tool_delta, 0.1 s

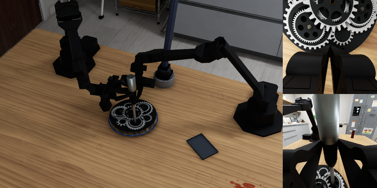R -51 1036 1131, 97 -4 -26, -26 -9 -96, 29. L -41 1193 1249, -11 96 -26, -98 -7 16, 0. Camera 1231, -1 68 73, 100 1 0

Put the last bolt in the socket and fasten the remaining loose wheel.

R500501499500500500489 L500500500500500500500
